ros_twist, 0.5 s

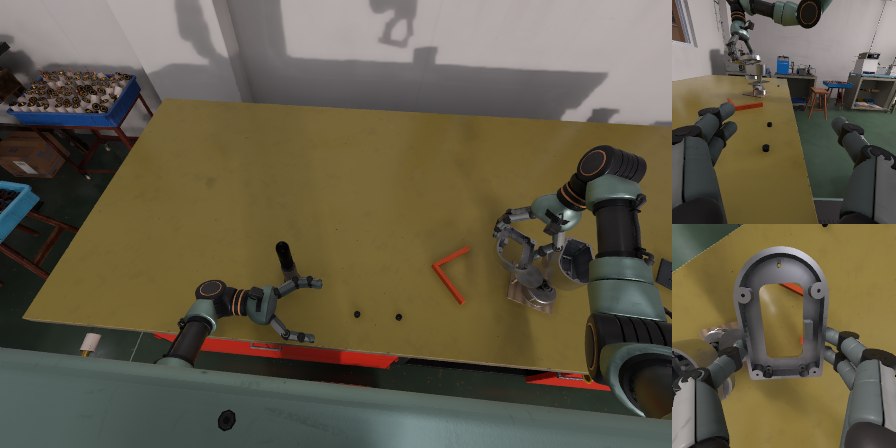R 511 -393 200, -13 23 -97, 50 86 14, 79, tips 0 -48 146, 12 48 146, -12 48 147. L 322 81 138, 0 -100 0, -100 0 0, 108, tips 0 63 146, 12 -62 147, -12 -62 147. Base. Camera 123 6 824, 54 5 -84, 10 -100 0

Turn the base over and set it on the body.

right_twist: {linear: {x: 0.058, y: -0.127, z: 0.029}, angular: {x: -0.36, y: -0.25, z: 0.26}}
right_gripper: {position: 0.065}
right_thumb: {thumb_x: 0.000, thumb_y: 0.000, thumb_z: 0.000}
right_index: {index_x: 0.000, index_y: 0.000, index_z: 0.000}
right_middle: {middle_x: 0.000, middle_y: 0.000, middle_z: 0.000}
left_twist: {linear: {x: 0.000, y: -0.001, z: 0.000}, angular: {x: 0.00, y: 0.00, z: 0.00}}
left_gripper: {position: 0.109}
left_thumb: {thumb_x: 0.000, thumb_y: 0.000, thumb_z: 0.000}
left_index: {index_x: 0.000, index_y: 0.000, index_z: 0.000}
left_middle: {middle_x: 0.000, middle_y: 0.000, middle_z: 0.000}
cmd_vel: {linear: {x: 0.000, y: 0.000}, angular: {z: 0.000}}
